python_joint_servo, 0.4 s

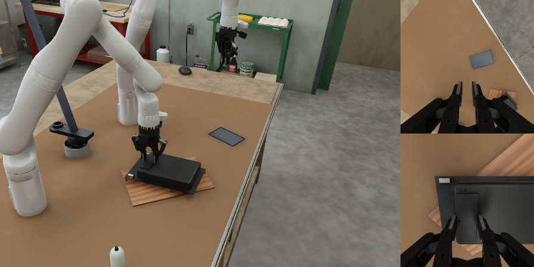R joints 38 33 -14 109 12 39 34, 342 -16 87, 0 1 -100, 100 5 0, 37. L joints -30 19 -19 78 6 84 -38, 481 460 346, 0 0 -100, 77 -64 0, 18. Camera 830 -972 829, -25 82 -51, 94 33 6
right.servo_j([0.655, 0.583, -0.251, 1.900, 0.206, 0.679, 0.590])
right.gripper.move(0.037)
left.servo_j([-0.528, 0.329, -0.329, 1.357, 0.105, 1.473, -0.668])
left.gripper.move(0.018)

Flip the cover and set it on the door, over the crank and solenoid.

right.servo_j([0.663, 0.583, -0.244, 1.907, 0.213, 0.664, 0.581])
right.gripper.move(0.000)
